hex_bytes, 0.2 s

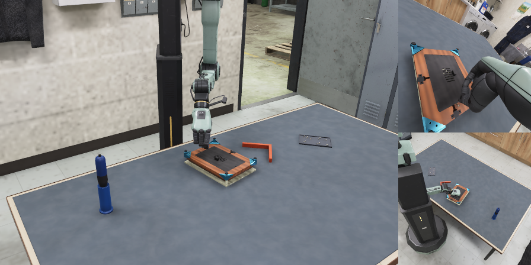R 37 769 1415, 5 100 -5, -9 -4 -99, 0, tips 22 47 129, 25 63 131, 8 52 85, -14 49 75. Base. Camera 836, 0 44 90, 100 -1 0

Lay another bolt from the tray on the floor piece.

7FD7FE827800800800FFF800800800800800800800800800800800800800800800
